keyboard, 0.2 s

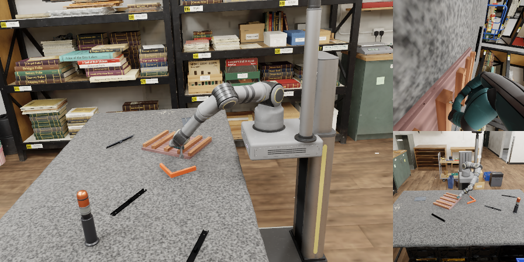R -124 705 1583, 39 64 66, -86 0 50, 0, tips 15 34 90, 16 44 91, 6 37 58. Base. Camera 743, -2 36 93, 100 6 0

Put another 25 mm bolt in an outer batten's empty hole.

-
